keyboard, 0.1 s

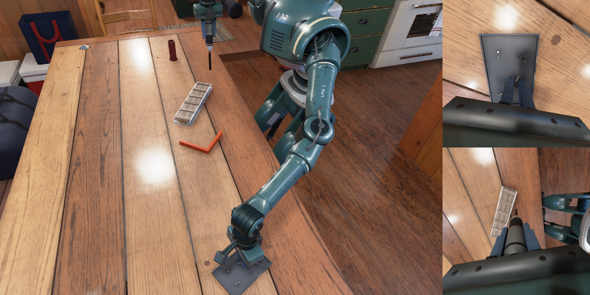R -55 514 1225, 1 100 0, 96 -1 27, 30. L 58 807 375, 0 100 0, -47 0 88, 11. Base. Camera 822, 0 69 72, 100 0 0

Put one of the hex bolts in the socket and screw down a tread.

R> x30 L> x3
